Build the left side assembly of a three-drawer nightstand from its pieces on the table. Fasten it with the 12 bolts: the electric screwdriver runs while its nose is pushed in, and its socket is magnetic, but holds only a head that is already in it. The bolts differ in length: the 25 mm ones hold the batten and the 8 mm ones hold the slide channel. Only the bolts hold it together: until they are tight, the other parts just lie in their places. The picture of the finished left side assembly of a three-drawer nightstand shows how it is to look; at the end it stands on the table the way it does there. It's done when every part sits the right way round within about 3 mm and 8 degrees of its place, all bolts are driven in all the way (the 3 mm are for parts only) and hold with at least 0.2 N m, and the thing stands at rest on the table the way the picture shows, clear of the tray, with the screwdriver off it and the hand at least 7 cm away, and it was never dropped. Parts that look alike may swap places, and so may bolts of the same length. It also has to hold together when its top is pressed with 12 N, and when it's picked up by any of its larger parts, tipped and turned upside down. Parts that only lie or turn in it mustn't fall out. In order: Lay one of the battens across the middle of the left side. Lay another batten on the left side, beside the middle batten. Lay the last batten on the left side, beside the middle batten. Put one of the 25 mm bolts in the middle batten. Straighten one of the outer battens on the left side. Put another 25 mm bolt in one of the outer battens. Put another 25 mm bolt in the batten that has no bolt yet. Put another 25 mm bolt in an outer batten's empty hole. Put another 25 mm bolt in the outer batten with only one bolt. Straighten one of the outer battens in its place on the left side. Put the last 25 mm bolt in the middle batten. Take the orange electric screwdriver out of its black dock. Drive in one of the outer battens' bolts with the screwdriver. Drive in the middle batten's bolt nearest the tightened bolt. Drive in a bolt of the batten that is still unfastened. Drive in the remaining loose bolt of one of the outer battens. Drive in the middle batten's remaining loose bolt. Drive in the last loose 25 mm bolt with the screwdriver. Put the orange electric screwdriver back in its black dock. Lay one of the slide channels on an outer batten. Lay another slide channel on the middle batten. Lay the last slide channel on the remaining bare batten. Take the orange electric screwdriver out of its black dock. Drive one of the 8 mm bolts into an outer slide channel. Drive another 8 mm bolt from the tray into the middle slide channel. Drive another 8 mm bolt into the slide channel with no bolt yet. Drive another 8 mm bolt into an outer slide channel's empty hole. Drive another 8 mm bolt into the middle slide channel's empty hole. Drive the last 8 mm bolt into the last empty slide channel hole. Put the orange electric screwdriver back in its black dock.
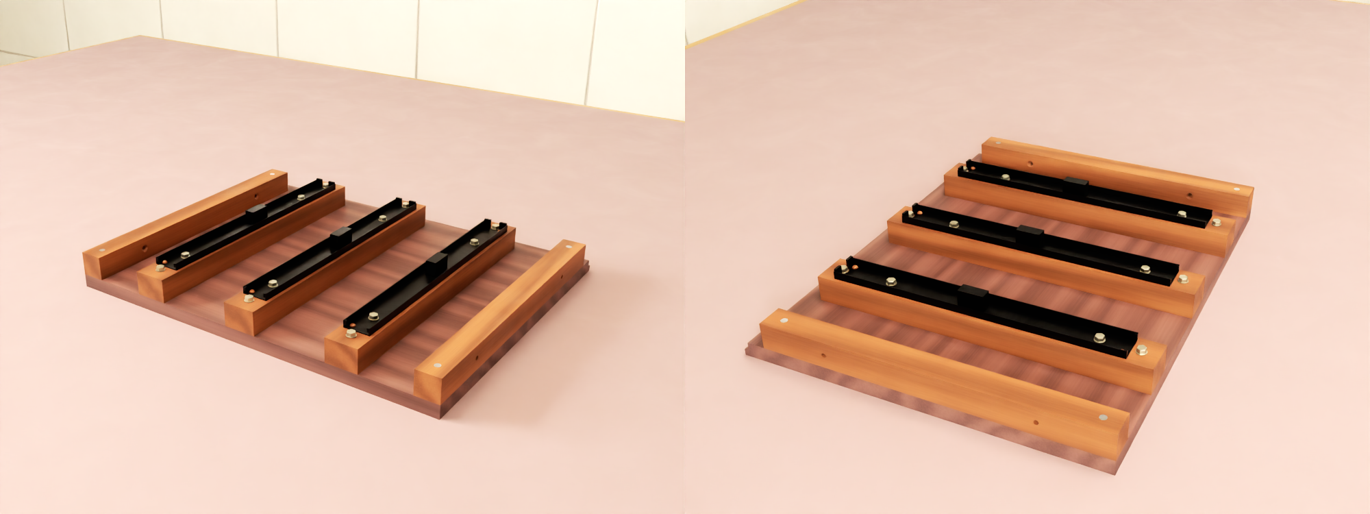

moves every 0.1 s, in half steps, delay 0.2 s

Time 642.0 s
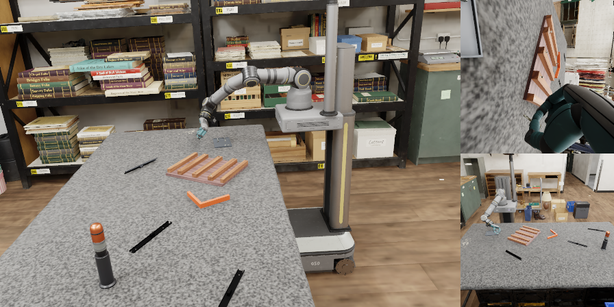C522 R442668744436574478532500405000t515533590i516543591m505537558e518591745

hold
hold
hold
hold
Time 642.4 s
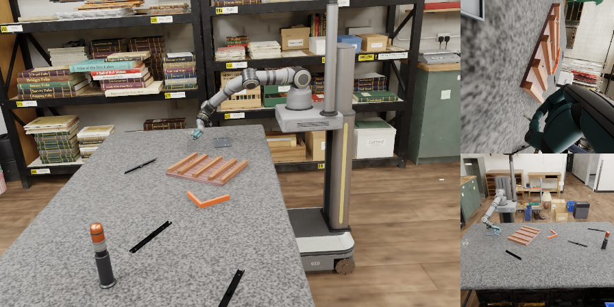C522 R436668742428565474533500406000t515533590i516543591m505537558e517594747

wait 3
B500503500
B501510500
B503522500
B505534500
